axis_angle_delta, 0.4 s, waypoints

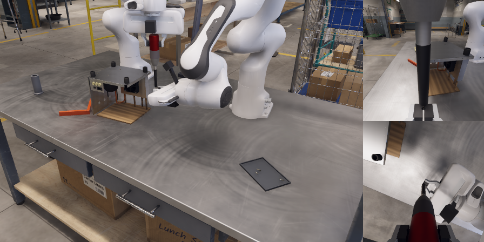R 459 162 1130, -1 -1 -100, -45 89 -1, 34. L 459 171 959, 0 -99 -16, -100 0 0, 2. Camera 1266 853 1408, -71 -51 -48, -58 81 0

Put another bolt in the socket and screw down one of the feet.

right position: -0.1 0.0 0.0; rotation: 0.00 0.00 -1.00 47.3; gripper: 0.0
left position: 0.0 0.0 0.0; gripper: 0.0
